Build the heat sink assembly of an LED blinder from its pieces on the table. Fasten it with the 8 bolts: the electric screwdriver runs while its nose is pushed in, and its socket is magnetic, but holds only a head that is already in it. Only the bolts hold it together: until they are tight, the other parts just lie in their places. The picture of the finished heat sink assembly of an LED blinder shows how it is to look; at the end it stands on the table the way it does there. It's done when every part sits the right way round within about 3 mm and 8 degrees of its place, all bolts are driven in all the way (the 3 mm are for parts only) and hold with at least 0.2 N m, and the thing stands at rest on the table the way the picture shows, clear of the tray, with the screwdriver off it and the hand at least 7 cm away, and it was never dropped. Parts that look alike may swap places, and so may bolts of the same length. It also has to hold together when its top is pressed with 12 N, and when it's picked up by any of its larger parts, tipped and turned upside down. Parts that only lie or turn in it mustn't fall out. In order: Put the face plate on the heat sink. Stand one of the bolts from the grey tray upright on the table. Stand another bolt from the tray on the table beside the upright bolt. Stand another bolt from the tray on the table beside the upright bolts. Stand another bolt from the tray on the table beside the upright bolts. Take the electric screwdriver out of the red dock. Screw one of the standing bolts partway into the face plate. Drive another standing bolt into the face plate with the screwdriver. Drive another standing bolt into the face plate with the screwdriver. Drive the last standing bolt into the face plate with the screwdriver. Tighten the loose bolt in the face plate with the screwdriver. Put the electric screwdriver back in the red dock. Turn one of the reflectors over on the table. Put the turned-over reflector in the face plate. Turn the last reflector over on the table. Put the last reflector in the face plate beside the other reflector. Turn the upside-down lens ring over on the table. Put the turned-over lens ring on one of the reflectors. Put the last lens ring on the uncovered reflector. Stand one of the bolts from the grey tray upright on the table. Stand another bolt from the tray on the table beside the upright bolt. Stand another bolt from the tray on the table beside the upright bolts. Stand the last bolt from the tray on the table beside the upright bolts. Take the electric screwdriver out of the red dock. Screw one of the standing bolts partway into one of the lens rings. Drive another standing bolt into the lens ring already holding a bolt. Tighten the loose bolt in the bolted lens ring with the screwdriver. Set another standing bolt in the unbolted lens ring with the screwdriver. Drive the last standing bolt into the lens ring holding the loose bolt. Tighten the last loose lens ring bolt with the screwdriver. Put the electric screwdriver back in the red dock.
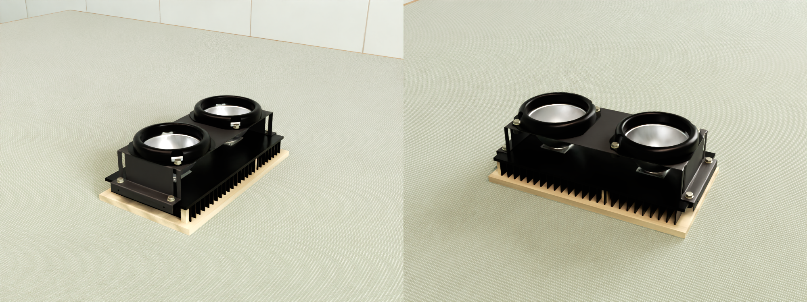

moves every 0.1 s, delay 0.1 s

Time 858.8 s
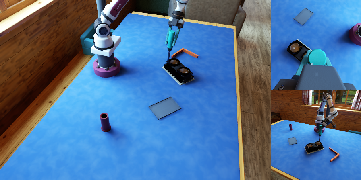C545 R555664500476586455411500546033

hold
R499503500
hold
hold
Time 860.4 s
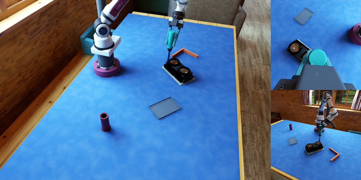C545 R555664500476586455411500546033

hold
hold
hold
hold
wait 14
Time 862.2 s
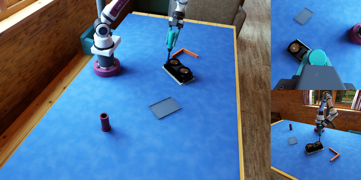C545 R555664500476586455411500546033

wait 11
R499500500
R499499500
R500500500
hold
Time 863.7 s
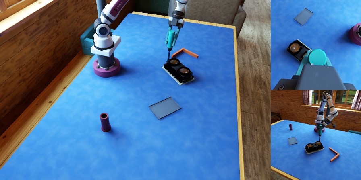C545 R555663500476586455411500546033

R499501500
R499501500500500499500
R498500500499500498500
R497500500499500497500
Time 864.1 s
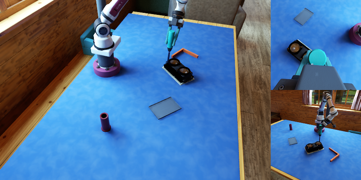C545 R554663501477586454411501546033

R495501500499500496500
R494501501499500496500
R493501501498500495500
R492501502498501494500
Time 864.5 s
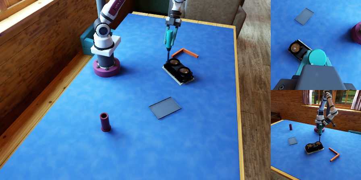C545 R552663501484587453411509546033

R492501502498501494500
R492502502498501495500
R491502502498500495500
R491502502498500495500
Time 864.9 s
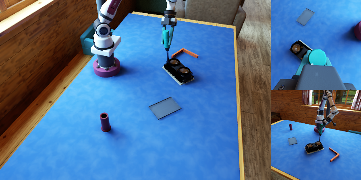C545 R549664502493587450413519546033

R491502502498500495500
R492503502499501495500
R492503502499501495500
R492503502499500496500
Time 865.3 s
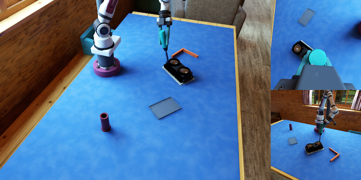C545 R546665503502585448416529545033

R493503501499500497500
R494503501499501498500
R495502501499501499500
R496501501499500499500
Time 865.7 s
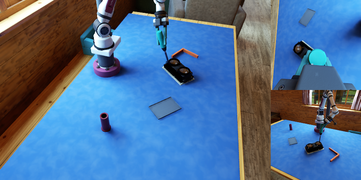C545 R544665503508584446418536544033

R497501500
hold
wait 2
R499500500
hold
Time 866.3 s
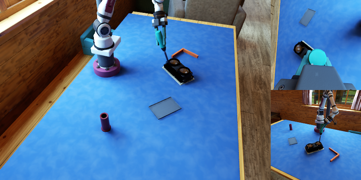C545 R543665504509584446418537544033

R499499500
R499498500
R499497501
R499496501
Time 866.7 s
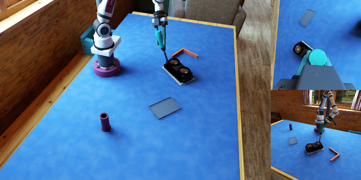C545 R543665504507584446418536544033

R499496499
R498496497
R497497496
R498497497
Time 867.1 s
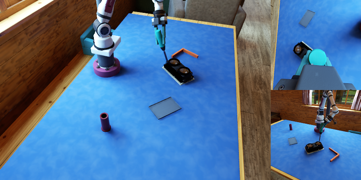C545 R542664503508584446418536544033

R499498498
hold
hold
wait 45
R499496501
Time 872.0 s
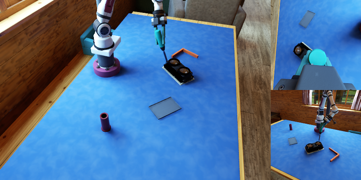C545 R542663502507584446418536544033

R497491501
R498489501500498500500
R502490500499495501500
R510493499498491503500
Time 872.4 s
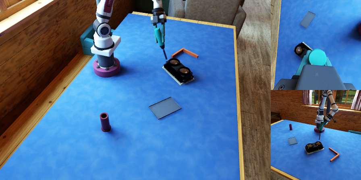C545 R541660502509584446416536541033

R517496498498486504500
R522498497498480506500
R526497497497475507500
R528496496497473507500
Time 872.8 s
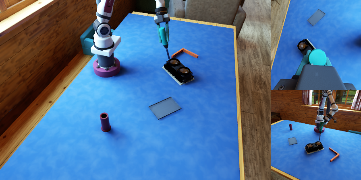C545 R550659501516583447405528516033

R529496495497472507500
R529496495497472507500
R530495496496472508500
R530495495496472508500
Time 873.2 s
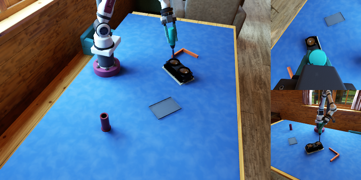C545 R562658500527583452404517476033

R530496494497471508500
R528497494497472507500
R526497494497474506500
R523498495497478505500
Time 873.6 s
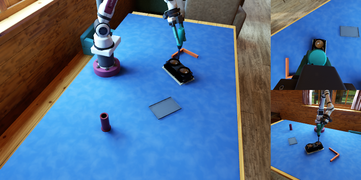C545 R574657497535585460420505441033

R518499497498482504500
R511502498499487503500
R504507499499493502500
R500510500499497501500
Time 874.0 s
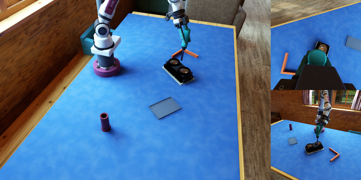C545 R579658496537586465433500426033

R498508501
R498505500
hold
hold
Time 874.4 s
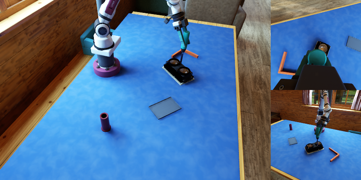C545 R578661496537586465433499426033

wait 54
R499499501
R499500502
hold
R500501500
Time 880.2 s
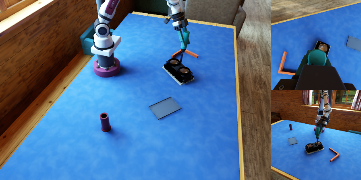C545 R578661497537586465433499426033

R500501500
R500502500
R499502500
hold
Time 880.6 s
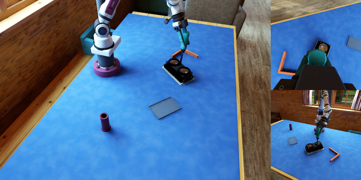C545 R578662497537586465433499426033

R500499500
hold
hold
hold
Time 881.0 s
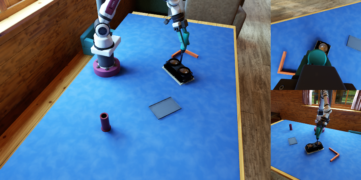C545 R578662496537586465433499426033

hold
hold
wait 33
R500500500
R500501500
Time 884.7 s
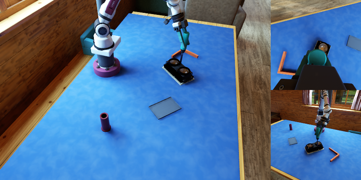C545 R578662496537586465433499426033

R500502500
R500503500
R500504500
R500504500
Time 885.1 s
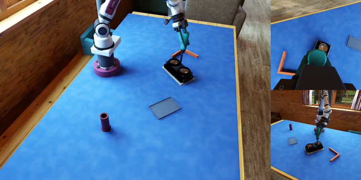C545 R578663497537586465433499426033

hold
R500503500
hold
hold
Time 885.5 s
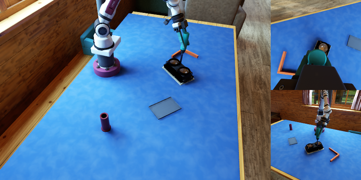C545 R578663497537586465433499426033

hold
R500503500
hold
hold
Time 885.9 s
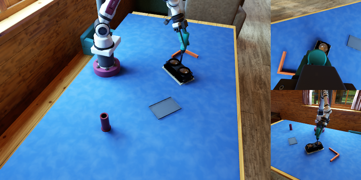C545 R578663497537586465433499426033

R500503500
hold
hold
R500503500
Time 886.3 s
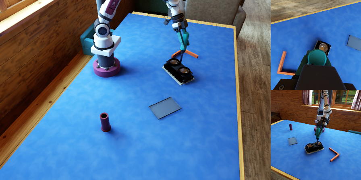C545 R578663497537586465433499426033

hold
hold
hold
R501503500
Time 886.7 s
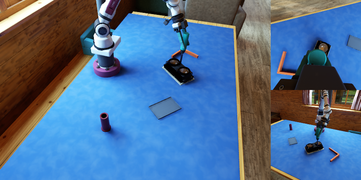C545 R578663497537586465433499426033

hold
hold
R500503500
hold
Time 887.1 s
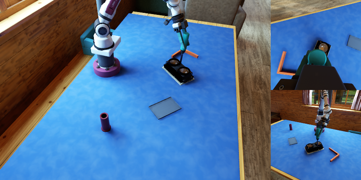C545 R578664497537586465433499426033

hold
hold
hold
hold
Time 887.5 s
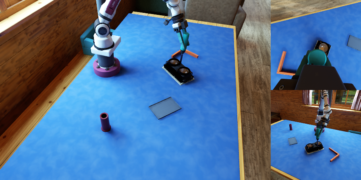C545 R578664497537586466434499425033

hold
hold
hold
hold
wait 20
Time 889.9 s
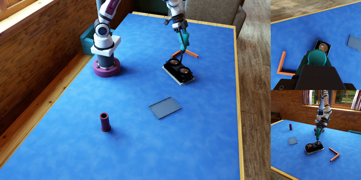C545 R578664497537586465433499426033

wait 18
R500502500
R500501500
R500500500
hold
hold
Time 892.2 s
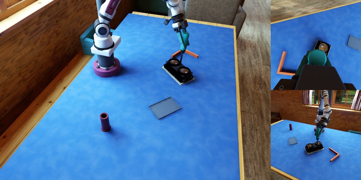C545 R578663497537586465433499426033

R501502500
R502502500501500501500
R503502499501500503500
R504502499501500503500
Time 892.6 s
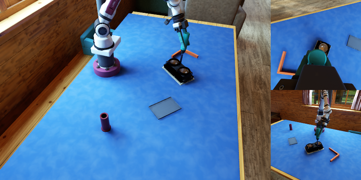C545 R579663496535587466433498426033

R505502498502500504500
R506503498502500505500
R507503498502500506500
R507503498502500506500
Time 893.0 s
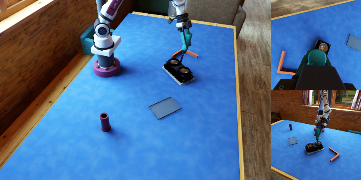C545 R581664496528590468434494426033

R508503498502500505500
R508503498502500505500
R508504498502500506500
R508504498502500506500
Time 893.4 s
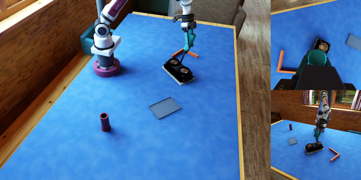C545 R584665495518594471434489425033

R508504498502500505500
R508504498502500505500
R508504498502500504500
R508503498501500503500
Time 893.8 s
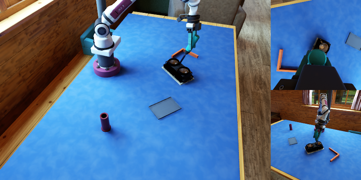C545 R587666494508596473436485425033

R507503498501500503500
R506502498501500502500
R505502498501500500500
R504501499500500499500
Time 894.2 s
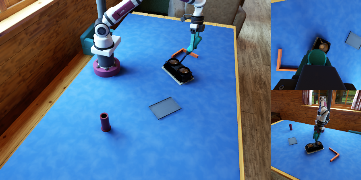C545 R588666494502597475437482425033

R504501499500500499500
hold
hold
R502499500
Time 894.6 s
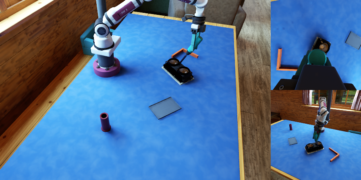C545 R589667494501597476437482425033

hold
R503498500
R501498500
R501497500
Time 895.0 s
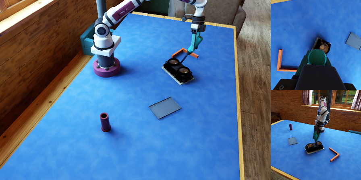C545 R590666494503597475437483425033

R501496500
R502496499
R502497498
R503498497
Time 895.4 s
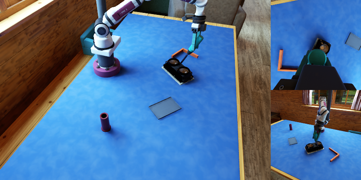C545 R590665493503597475436483425033

R504499497
R503499498
hold
hold
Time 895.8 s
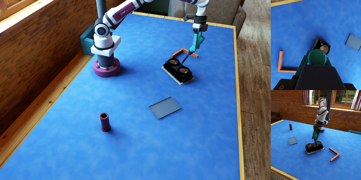C545 R591665492503597475436483425033

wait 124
R501496500
R503491499
R501489496
R497490491
